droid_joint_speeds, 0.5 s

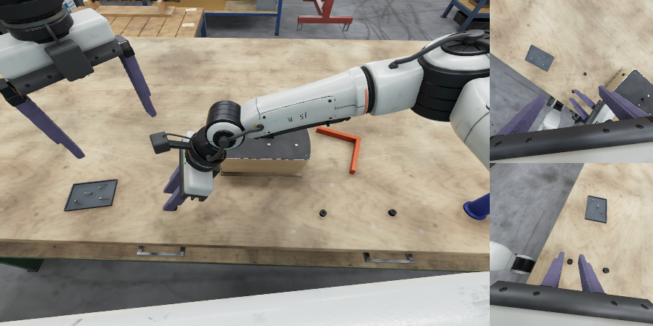R joints 87 11 -108 96 -89 38 -13, 388 146 817, -3 56 -83, 100 8 2, 34. L joints 109 45 -95 105 -75 95 -81, 441 199 998, 1 -1 -100, 64 -77 2, 128. Torso joints 324. Base. Head -5 55. Camera 142 -7 1282, 58 -5 -82, -9 -100 0

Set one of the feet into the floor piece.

[-0.07, -0.03, -0.03, -0.05, -0.06, -0.06, 0.04, 0.74, 0.00, 0.00, 0.00, 0.00, 0.00, 0.00, 0.00, 0.00, 0.000, 0.000, 0.000, 0.000, 0.00, 0.00]
